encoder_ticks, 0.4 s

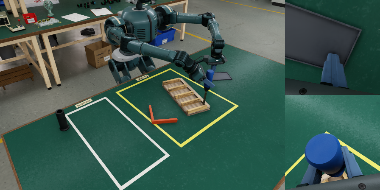R joints 98 20 -105 46 -46 43 -40, 730 -91 937, 50 59 -63, 77 -64 0, 35. L joints 92 40 -103 83 -86 79 12, 532 233 782, 0 0 -100, -50 -87 0, 0. Torso joints 266. Base. Camera 1223 -915 1535, -63 49 -60, 62 78 -1
3168,2278,852,2566,1524,2541,1596,35,3099,2508,875,2988,1064,2942,2183,0,266,0,0,2048

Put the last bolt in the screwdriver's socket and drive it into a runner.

3168,2278,852,2566,1523,2541,1596,1,3106,2527,877,3022,1062,2948,2141,14,266,0,0,2048
